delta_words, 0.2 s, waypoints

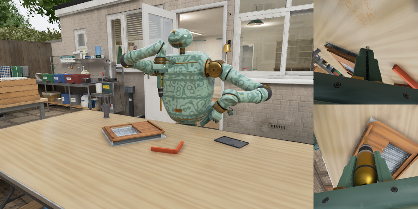R 20 128 1236, -1 100 0, -42 0 -91, 30. L 246 333 1153, -55 74 39, -8 42 -90, 2. Base. Camera 1182, 0 19 98, 100 2 0

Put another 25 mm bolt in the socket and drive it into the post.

R right 33 up 7 away 9 tipaway 0 close 13 L left 18 up 2 away 13 tipaway 12 ccw 11 tipright 3 close 2 B500500500
